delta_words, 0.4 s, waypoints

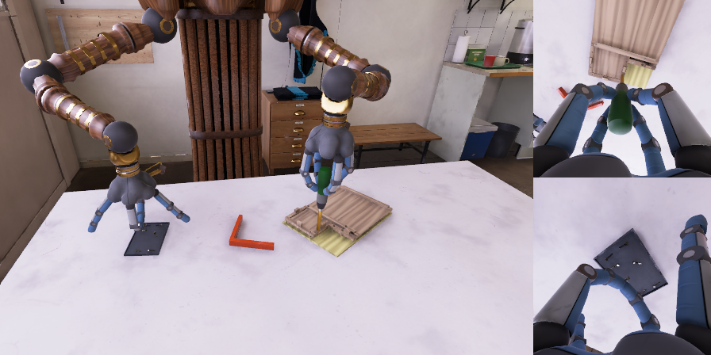R -367 589 768, 0 100 1, 20 0 -98, 0, tips 0 -7 162, 133 0 168, 0 7 162, -133 0 167. L 166 447 774, -3 100 1, 97 3 23, 29, tips 0 25 178, 27 0 178, 2 -24 178, -21 1 177. Base. Camera 629, 1 48 88, 100 -1 0

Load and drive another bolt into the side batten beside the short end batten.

R right 55 up 53 away 21 tipaway 2 tipright 5t500501500i505500496m500498498r500500500 L right 20 down 1 away 4 tipnear 1 tipleft 7 close 15t504472482i455507468m497538474r526492484 B500500500
